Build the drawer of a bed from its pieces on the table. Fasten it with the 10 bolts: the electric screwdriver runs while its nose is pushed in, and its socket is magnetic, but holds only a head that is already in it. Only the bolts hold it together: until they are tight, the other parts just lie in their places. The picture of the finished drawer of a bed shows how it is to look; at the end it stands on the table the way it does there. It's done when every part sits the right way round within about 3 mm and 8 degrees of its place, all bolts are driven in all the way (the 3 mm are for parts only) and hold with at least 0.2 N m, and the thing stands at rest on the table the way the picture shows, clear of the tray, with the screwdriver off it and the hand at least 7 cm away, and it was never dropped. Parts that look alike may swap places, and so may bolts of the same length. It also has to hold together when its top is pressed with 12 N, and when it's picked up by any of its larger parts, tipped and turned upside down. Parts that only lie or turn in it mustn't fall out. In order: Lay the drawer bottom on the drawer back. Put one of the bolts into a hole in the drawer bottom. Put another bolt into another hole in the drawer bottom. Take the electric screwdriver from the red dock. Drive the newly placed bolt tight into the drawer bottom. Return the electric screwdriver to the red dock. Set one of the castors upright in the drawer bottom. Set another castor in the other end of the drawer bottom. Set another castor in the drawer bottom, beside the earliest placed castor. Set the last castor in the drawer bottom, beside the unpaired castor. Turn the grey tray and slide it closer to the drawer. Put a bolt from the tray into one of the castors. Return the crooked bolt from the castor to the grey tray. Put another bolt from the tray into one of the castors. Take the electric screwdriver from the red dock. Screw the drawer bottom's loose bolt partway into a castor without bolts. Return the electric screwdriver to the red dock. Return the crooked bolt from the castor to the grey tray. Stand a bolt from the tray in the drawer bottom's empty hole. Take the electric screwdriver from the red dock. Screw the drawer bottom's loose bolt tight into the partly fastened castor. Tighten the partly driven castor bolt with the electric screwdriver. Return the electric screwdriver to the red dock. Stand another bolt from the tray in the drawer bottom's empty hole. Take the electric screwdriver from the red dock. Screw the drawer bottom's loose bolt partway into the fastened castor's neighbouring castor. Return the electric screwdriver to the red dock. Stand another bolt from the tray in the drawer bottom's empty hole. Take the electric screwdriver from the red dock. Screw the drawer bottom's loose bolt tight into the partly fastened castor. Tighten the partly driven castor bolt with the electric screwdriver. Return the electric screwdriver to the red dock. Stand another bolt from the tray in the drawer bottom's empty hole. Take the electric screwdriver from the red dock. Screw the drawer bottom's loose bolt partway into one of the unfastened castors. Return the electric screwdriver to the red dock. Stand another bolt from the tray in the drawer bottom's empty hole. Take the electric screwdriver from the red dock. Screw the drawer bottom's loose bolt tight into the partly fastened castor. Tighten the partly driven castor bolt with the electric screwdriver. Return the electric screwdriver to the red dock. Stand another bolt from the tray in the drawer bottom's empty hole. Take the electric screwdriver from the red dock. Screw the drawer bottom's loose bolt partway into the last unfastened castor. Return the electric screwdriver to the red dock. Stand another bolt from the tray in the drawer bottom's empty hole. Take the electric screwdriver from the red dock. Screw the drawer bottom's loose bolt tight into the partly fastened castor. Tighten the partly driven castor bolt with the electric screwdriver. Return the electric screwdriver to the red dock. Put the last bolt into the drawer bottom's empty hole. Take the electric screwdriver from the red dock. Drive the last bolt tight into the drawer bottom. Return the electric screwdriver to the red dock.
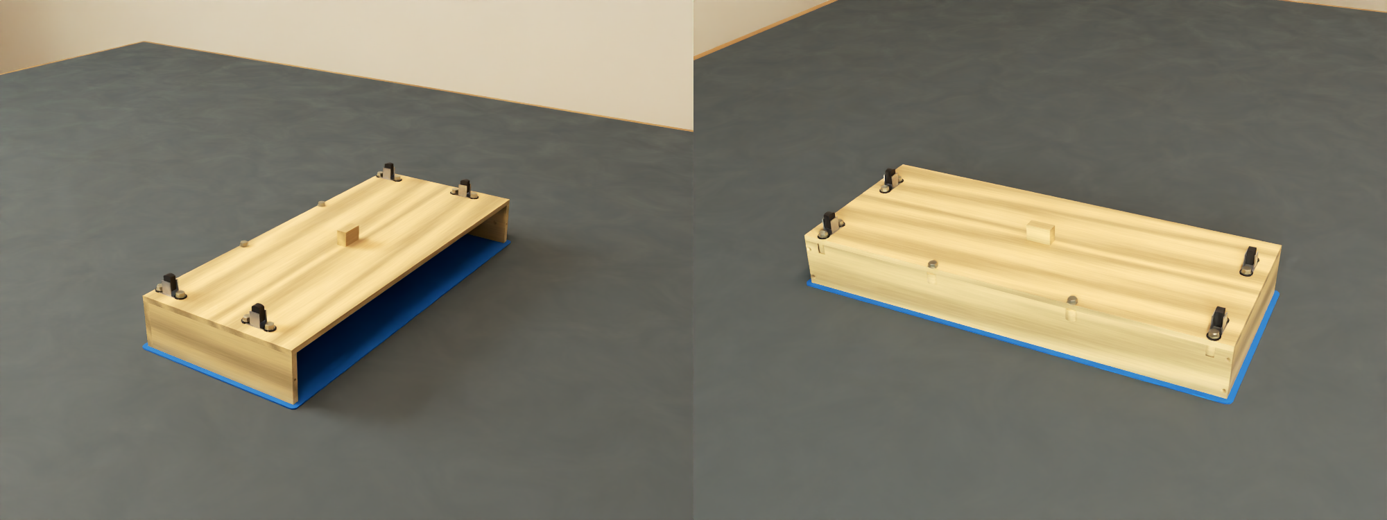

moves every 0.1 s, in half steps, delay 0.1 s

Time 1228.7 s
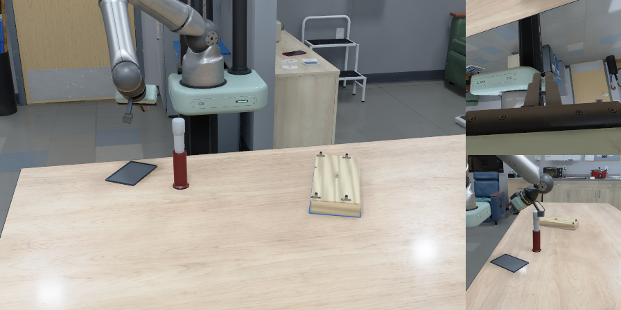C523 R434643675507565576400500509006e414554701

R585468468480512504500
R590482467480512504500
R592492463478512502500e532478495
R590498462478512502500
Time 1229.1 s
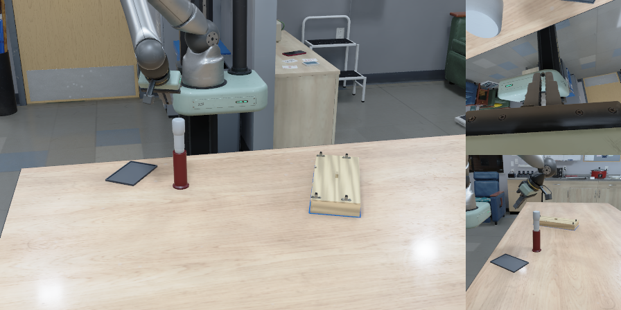C523 R455637667512578562402500518006e424544703

R592500461478512505500
R593500459478512505500e537486485
R592500461478512505500
R590500462478512505500
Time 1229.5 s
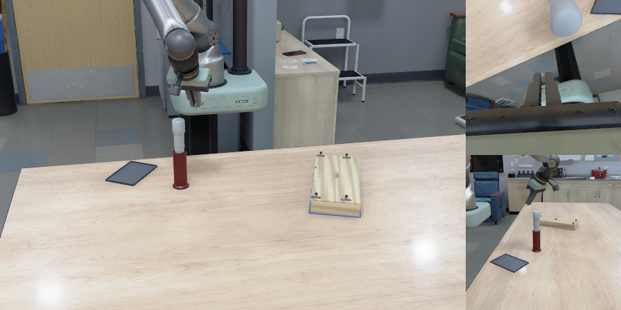C523 R476637658513587547404500527006e433540700

R594500464479510507500e546490483
R593502465479510507500
R592502463479512507500
R592500463478512508500
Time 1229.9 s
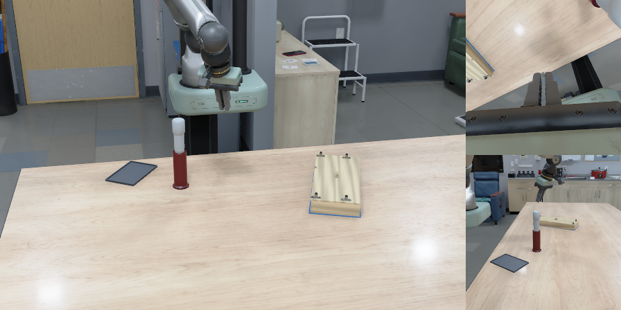C523 R497637650512594532406500535006e444538696

R590500465479512509500e558494483
R590498465479512509500
R590502465481510508500
R590504465479510509500
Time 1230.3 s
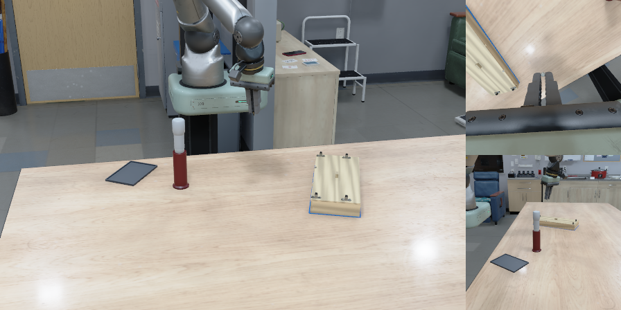C523 R517637642507598517410499543006e459538692

R590506465479512509500e572510480
R592512463479512509500
R589526463480512511500
R583544465482510512500
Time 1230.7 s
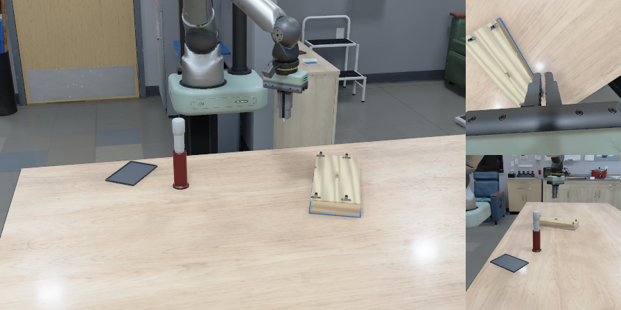C523 R537640635500600502414499551006e476541687

R573560469482510512500
R558574476482510510500e573544476
R541586484484508508500
R525586490489506506500
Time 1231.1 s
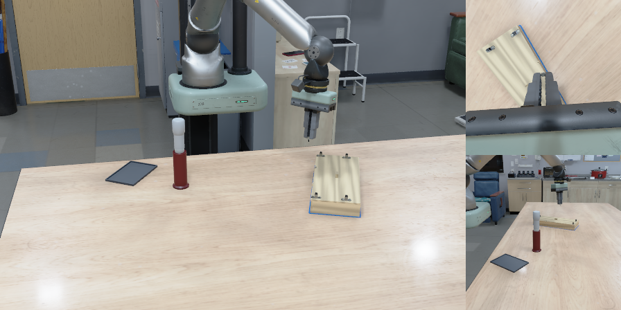C523 R550656629492599489418499558006e493551682

R512576495494504505500
R502564499
R501548502e509526485
R500530500
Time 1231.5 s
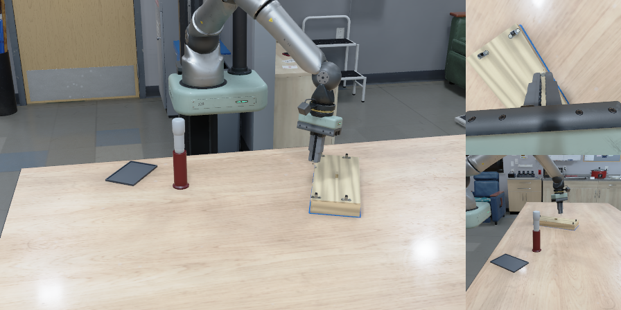C523 R553670629489599487419499559006e499558678

R498514501
hold
hold
hold
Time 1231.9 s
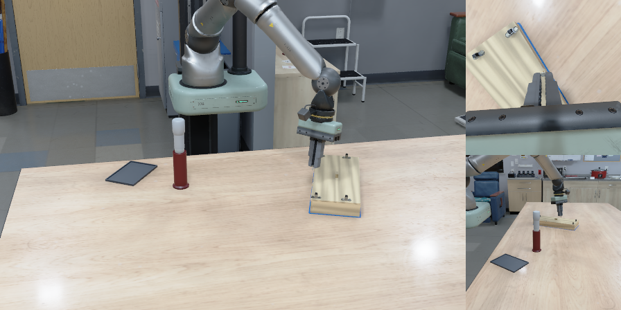C523 R552672629490599487419499559006e499559678

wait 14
R500504500
R503516503
R506528508499500498500
R508532509
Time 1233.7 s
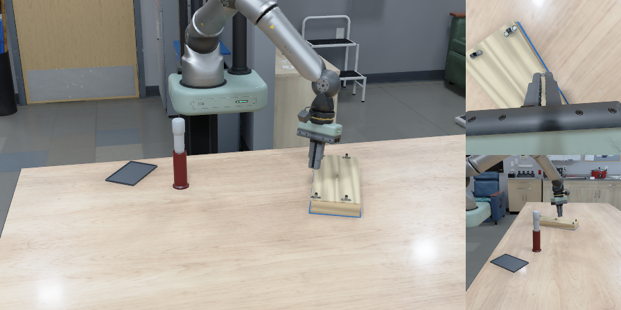C523 R553675630490599487419500559006e500560677

R505528506
R503522503
R501518502
R500514500
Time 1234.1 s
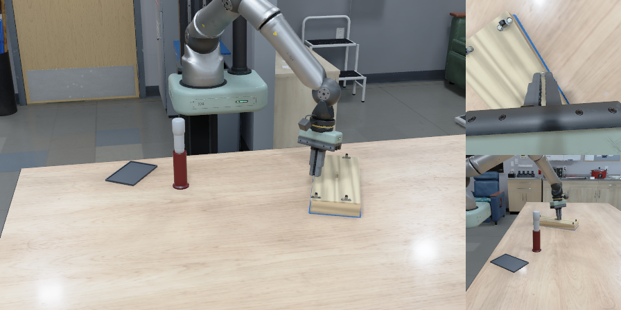C523 R554680631490599486419500559006e502563677

R502510499
R500508500
R500508500
R500506500
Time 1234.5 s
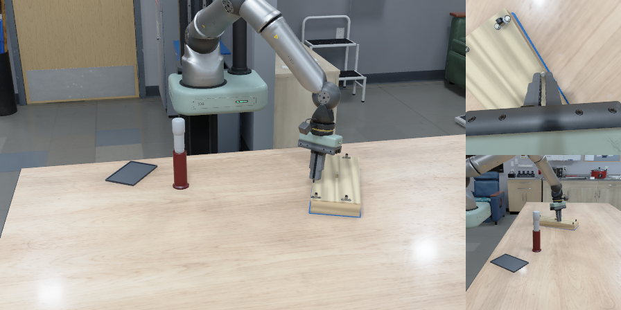C523 R554682631490599486419500559006e503564676

hold
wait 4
R499502498
R499504498
R499506498
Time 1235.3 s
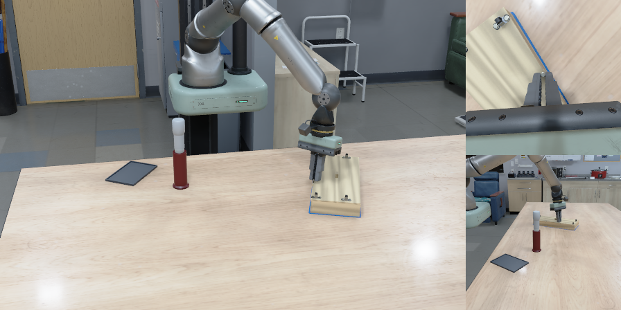C523 R554683631490599486419500559006e503565676

hold
R499502498
hold
R499502498498500501500
hold
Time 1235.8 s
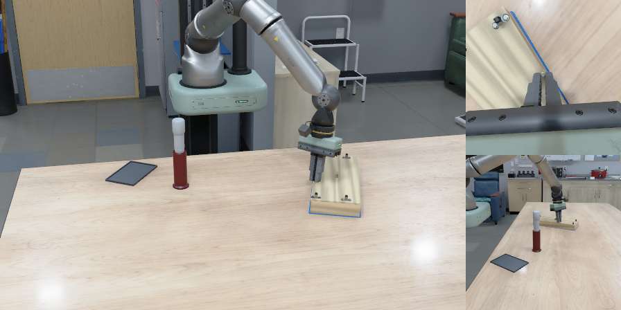C523 R554684631490599486419500559006e503565676

hold
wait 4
R500500500500500500514
R500500500500500500505
hold
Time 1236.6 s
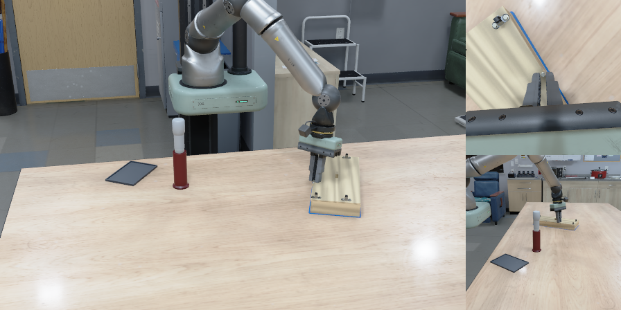C523 R554684630490599486419500559011e503565676

R500500500
hold
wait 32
R500494500
R496476501
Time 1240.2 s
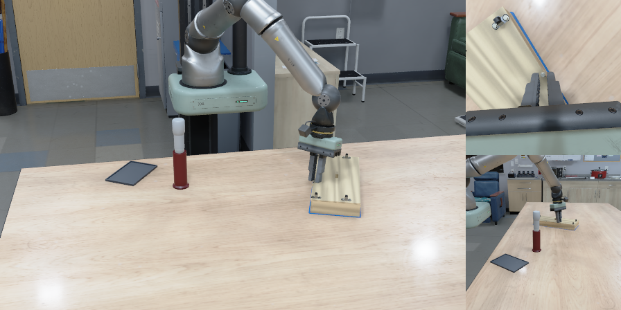C523 R554683630490599486419500559011e503565676

R486458501500502500540e477472506
R464448504502508499540
R441448507502516499540
R426448514503524497519
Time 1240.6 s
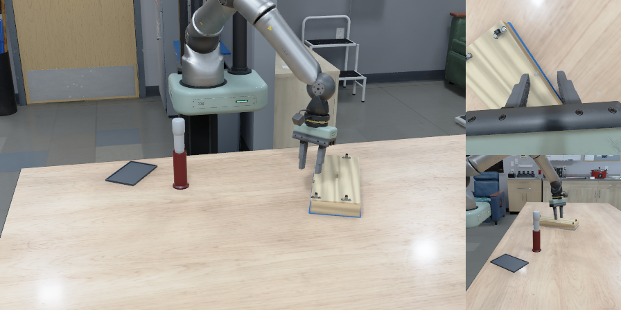C523 R546673631490599487423501564051e496556679

R419450518505528496500
R415454516505530496500
R413458514503532497500e440454528
R415460516503532497500
